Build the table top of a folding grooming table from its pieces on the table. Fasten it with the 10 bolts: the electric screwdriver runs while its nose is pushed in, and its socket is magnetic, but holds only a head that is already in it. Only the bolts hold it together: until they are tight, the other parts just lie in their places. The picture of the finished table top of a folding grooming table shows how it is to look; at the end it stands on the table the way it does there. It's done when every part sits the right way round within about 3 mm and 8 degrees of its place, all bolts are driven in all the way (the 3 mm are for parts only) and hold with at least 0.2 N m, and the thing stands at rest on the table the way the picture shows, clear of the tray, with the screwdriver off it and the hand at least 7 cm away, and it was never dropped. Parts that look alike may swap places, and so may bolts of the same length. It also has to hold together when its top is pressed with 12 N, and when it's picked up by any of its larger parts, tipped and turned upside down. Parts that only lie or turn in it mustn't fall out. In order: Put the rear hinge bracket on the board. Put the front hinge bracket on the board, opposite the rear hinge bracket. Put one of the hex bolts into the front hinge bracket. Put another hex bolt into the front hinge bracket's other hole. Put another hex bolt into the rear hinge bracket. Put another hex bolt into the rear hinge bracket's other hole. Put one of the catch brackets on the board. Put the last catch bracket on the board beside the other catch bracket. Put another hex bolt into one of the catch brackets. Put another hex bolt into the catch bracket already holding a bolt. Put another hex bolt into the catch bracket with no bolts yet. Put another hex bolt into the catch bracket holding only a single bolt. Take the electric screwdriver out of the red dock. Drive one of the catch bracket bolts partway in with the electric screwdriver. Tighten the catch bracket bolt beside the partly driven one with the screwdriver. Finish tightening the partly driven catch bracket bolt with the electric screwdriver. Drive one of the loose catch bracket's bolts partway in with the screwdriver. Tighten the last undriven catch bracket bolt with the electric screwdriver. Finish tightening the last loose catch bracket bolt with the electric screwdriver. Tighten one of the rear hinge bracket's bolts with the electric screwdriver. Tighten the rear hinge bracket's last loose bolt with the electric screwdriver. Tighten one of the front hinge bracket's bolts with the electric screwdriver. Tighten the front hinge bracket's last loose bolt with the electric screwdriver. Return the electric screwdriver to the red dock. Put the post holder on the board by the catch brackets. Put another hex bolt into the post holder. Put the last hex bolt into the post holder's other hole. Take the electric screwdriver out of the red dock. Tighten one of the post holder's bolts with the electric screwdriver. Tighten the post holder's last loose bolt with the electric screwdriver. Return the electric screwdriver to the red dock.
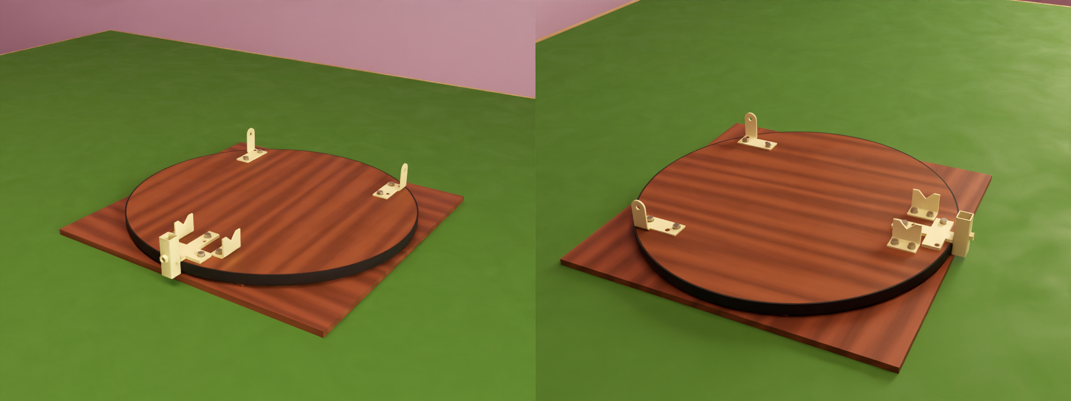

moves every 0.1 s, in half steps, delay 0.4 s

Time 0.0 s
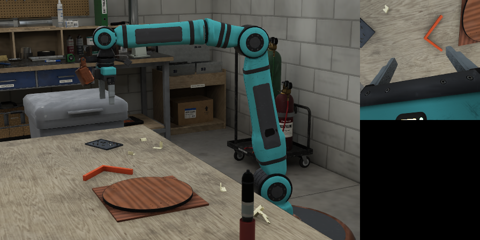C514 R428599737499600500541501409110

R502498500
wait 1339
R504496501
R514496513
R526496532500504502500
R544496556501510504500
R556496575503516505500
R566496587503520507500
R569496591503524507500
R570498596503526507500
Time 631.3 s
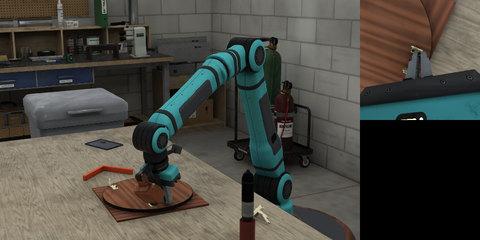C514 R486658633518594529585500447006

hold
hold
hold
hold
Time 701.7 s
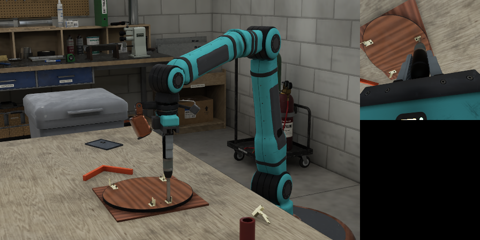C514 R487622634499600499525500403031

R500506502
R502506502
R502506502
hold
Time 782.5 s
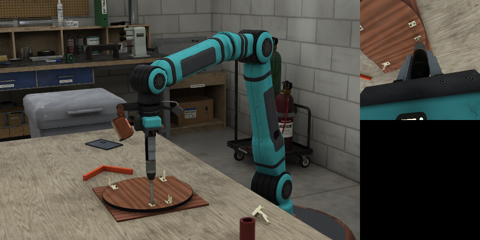C514 R475622629500600500527500404031

R499498504
R500498502500502500500
R500498502500518500500
R502498500500530500500
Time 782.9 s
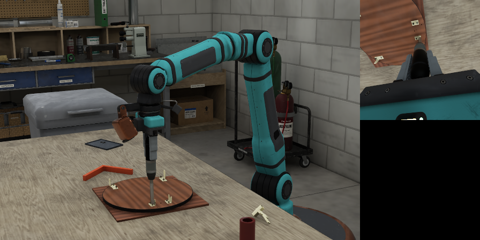C514 R475622629500600499547499412031

R502498502500538502500
R502496502500538502500
R501496504500530500500
R501496504500518500500
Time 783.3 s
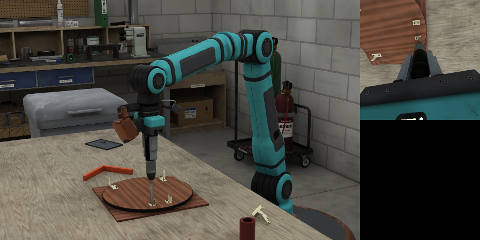C514 R475622629500600499549499413031

R501496504500508500500
hold
hold
hold
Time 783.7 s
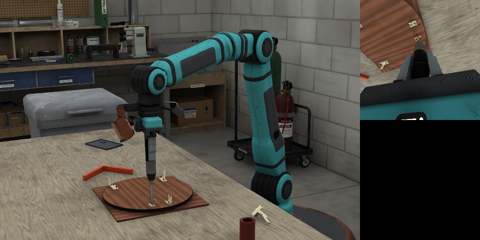C514 R475622629500600499528499404031

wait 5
R502500502
R502502502
R502504502
R501506504
R499506504
R499506504
hold
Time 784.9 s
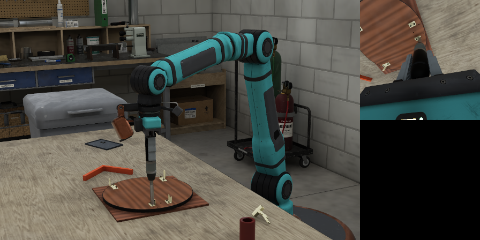C514 R475622629500600499525499403031

hold
R502504502
hold
hold
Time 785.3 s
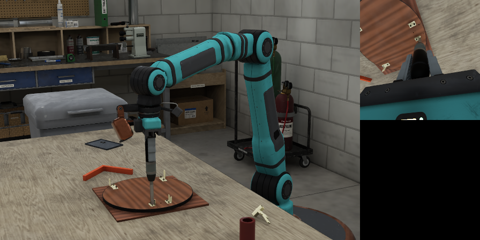C514 R475623629500600499525499403031

hold
hold
hold
R501504504
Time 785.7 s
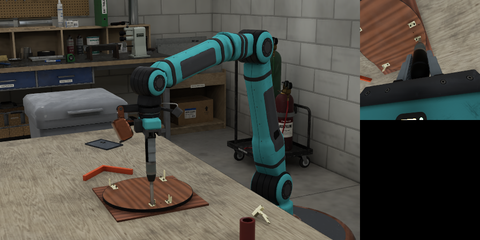C514 R475623629500600499525499403031

hold
hold
hold
R500504502
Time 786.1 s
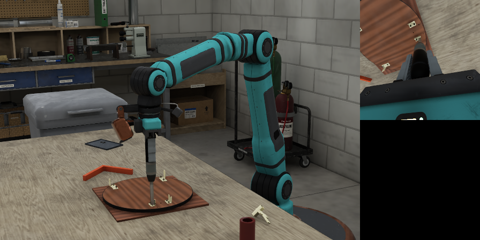C514 R475623629500600499525499403031

hold
hold
R502504502
hold
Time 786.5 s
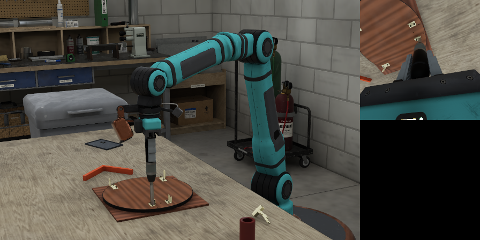C514 R475623629500600499525499403031

R501506504
hold
hold
hold
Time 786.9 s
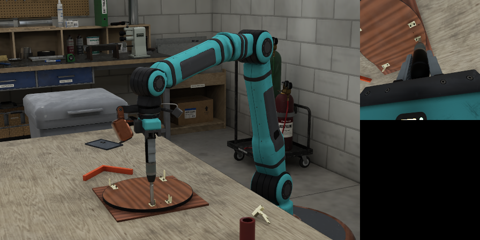C514 R475623629500600499525499403031

hold
hold
R501504504
hold
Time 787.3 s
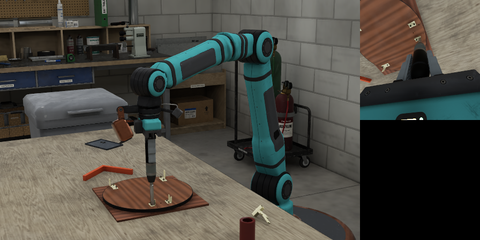C514 R475624629500600499525499403031

hold
hold
hold
hold
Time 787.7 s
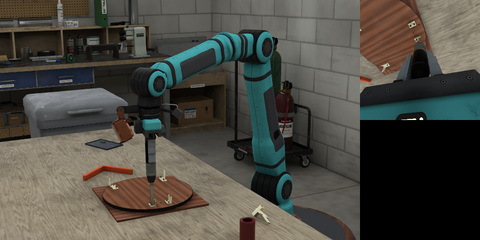C514 R475624629500600498525499403031

hold
hold
hold
hold
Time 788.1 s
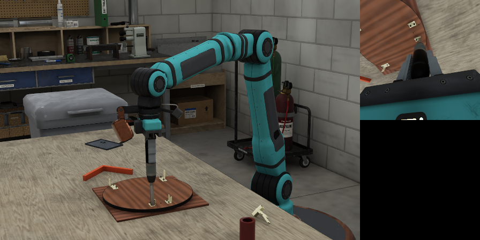C514 R475624629500600498525499403031

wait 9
R501496504
R501488504
R501484504
R501482504
R498480510
R497482516
R494492519
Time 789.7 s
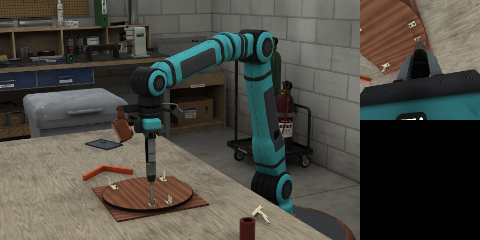C514 R475623629500600498525499403031

R494496521
R495496515
hold
hold
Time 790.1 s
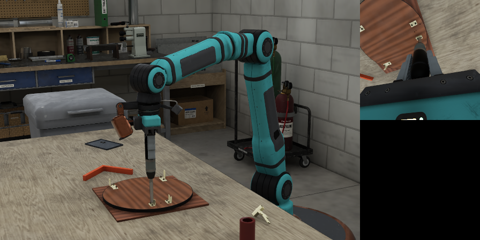C514 R474621630500600499525499403031

hold
hold
hold
hold
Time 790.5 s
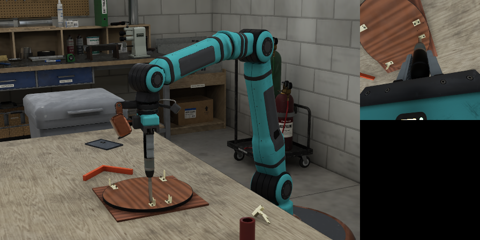C514 R473621633500600499525499403031

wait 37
R500498502
R500498500
R500502500
R500502500
R502502502
R502502502
hold
R502504502
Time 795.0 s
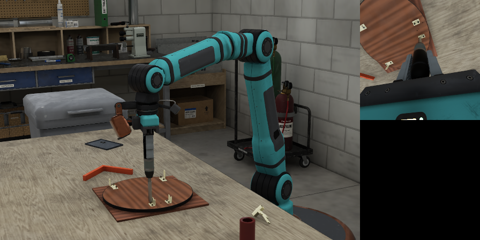C514 R473621633500600499525499403031

R502504502
R502506502
hold
R500506500
